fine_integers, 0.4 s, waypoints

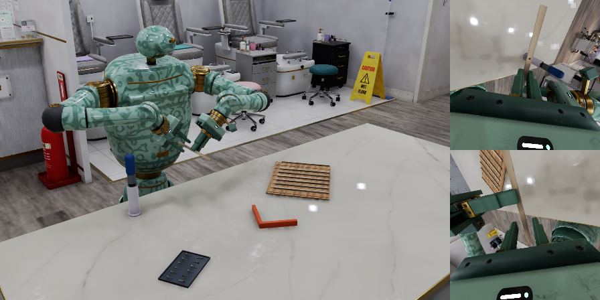R 436 -60 211, -1 71 -71, 0 -71 -71, 30. L 492 -45 210, 0 -71 -71, 0 -71 71, 8. Base. Camera 1757 -871 816, -74 56 -38, 61 80 0
43608,-5967,21086,-23583,-21,85,3011,49242,-4525,21031,23541,8,-72,815,0,0,0

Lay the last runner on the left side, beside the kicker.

43548,-8701,23861,-23582,-23,80,3011,49568,-3814,20861,23877,-303,89,37,-5,1,-3
